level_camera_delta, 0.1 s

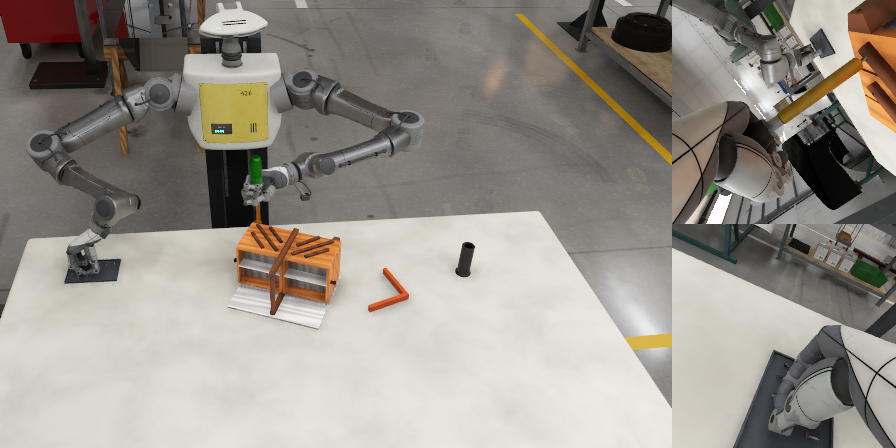R -676 1326 1461, 10 97 -20, -99 9 -5, 0, tips 19 44 122, 20 56 124, 7 47 75, -11 45 66. L -191 1051 1465, -31 5 -95, 95 -5 -31, 0, tips 22 -64 115, 22 -41 73, 6 -39 73, -11 -36 67. Base. Camera 1333, 3 60 80, 100 -5 0

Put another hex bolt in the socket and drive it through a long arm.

R500500500500500500500t500503499i500499499m500500500r500500500 L498501498t502493494i501492487m500491489r500490492 B500500500
